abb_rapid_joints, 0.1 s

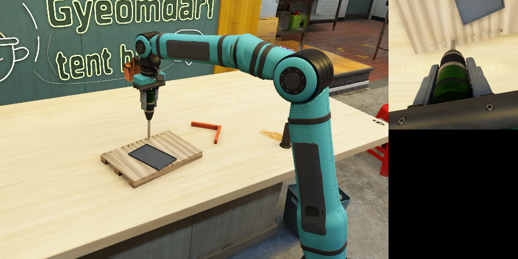R joints -13 14 86 0 80 7, 781 164 173, 1 0 -100, -11 99 0, 38. Base. Camera -257 784 725, 68 -56 -47, -60 -80 7
MoveAbsJ [-12.8,13.8,85.8,-0.2,79.8,6.5], vmax, fine, tool0;
g_MoveTo 37.7;
Set_base [0.0,0.0,0.0];

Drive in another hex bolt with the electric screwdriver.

MoveAbsJ [-12.9,14.0,86.2,-0.4,79.6,6.6], vmax, fine, tool0;
g_MoveTo 21.8;
Set_base [0.0,-0.2,0.0];
